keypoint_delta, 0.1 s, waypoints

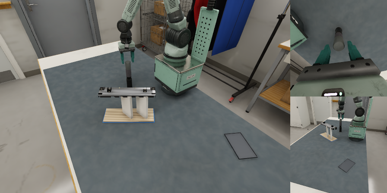R -114 490 946, 0 100 0, -95 0 -32, 56. Camera 1482, 0 65 76, 100 0 0

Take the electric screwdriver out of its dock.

R500545498498501500499500500
